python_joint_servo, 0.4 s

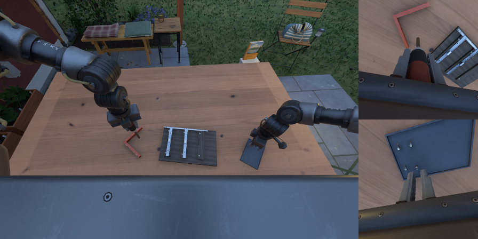R joints 64 57 -106 104 -56 -22 75, 379 -399 39, 0 0 -100, -84 54 0, 12. L joints 101 27 -122 130 -63 -10 27, 393 208 213, 1 0 -100, 34 -94 0, 31. Torso joints 836. Base. Head 0 60. Camera 117 0 754, 50 0 -87, 0 -100 0
right.servo_j([1.117, 1.002, -1.850, 1.823, -0.970, -0.390, 1.308])
right.gripper.move(0.012)
left.servo_j([1.756, 0.478, -2.136, 2.261, -1.095, -0.175, 0.476])
left.gripper.move(0.031)
torso.move(0.836)
base.move(0.000, 0.000, 0.000)
head.move(-0.001, 1.048)

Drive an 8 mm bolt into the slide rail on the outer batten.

right.servo_j([1.100, 0.986, -1.851, 1.793, -0.951, -0.389, 1.293])
right.gripper.move(0.008)
left.servo_j([1.758, 0.478, -2.135, 2.262, -1.096, -0.173, 0.477])
left.gripper.move(0.010)
head.move(0.001, 1.046)
